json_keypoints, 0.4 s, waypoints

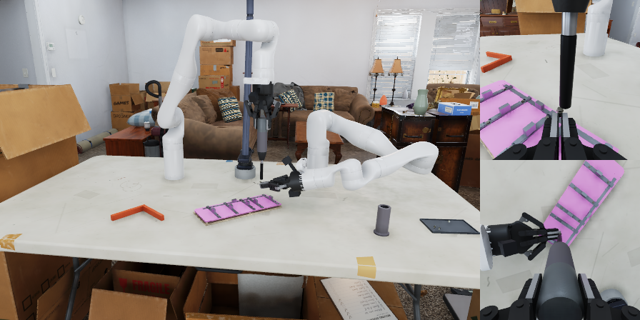R 337 102 321, 0 0 -100, -31 -95 0, 37. L 347 123 89, -25 -93 -26, -97 26 1, 2. Camera 1583 190 542, -95 -13 -28, -13 99 0
{"right": {"points": [337.2, 102.0, 441.1, 345.8, 129.1, 321.1, 327.9, 75.0, 321.1]}, "left": {"points": [377.3, 235.0, 119.6, 336.6, 125.7, 89.1, 357.5, 120.2, 88.8]}}

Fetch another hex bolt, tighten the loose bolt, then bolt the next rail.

{"right": {"points": [341.0, 99.5, 435.4, 345.2, 108.4, 315.4, 335.8, 90.7, 315.5]}, "left": {"points": [377.0, 234.6, 121.1, 337.4, 125.5, 89.1, 356.7, 120.4, 88.9]}}
